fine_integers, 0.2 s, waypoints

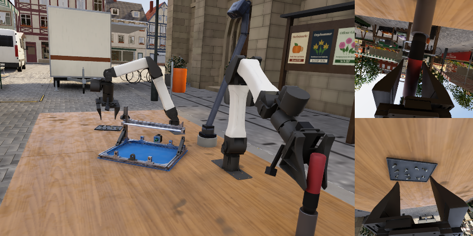R 436 -376 74, -1 -34 -94, 100 -3 0, 75. L 150 733 152, 18 89 -42, -98 20 0, 48. Camera 655 1112 408, -39 -90 -21, -92 39 5
43647,-37640,7380,20592,20057,-3686,7500,14961,73347,15216,-13397,16395,8533,4846

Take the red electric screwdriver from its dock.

43647,-37637,7375,20605,20048,-3691,7499,14918,73433,15246,-13395,16367,8579,2114
